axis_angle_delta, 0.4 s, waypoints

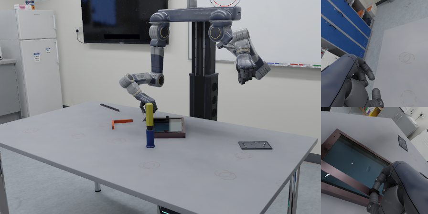R 347 -96 90, -2 6 -100, -40 91 6, 0, tips 18 36 106, 19 55 108, 7 44 66, -10 42 59, -22 41 54. L 420 491 331, 0 0 -100, -82 -58 0, 8, tips 17 -30 107, 18 -64 107, 6 -44 74, -10 -40 66, -22 -39 59. Base. Camera 1801 1063 602, -78 -58 -24, -59 81 -2

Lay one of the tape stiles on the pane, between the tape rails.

right position: -2.2 1.0 -0.8; rotation: -0.01 0.03 1.00 10.1; thumb: 0.1 0.3 -0.1; index: 0.0 -0.3 -0.2; middle: 0.0 0.0 0.0; ring: 0.0 0.0 0.0; little: 0.0 0.0 0.0
left position: 0.0 0.0 0.0; gripper: 0.8; thumb: 0.0 0.0 0.0; index: 0.0 0.0 0.0; middle: 0.0 0.0 0.0; ring: 0.0 0.0 0.0; little: 0.0 0.0 0.0
base: 0.0 0.0 0.0
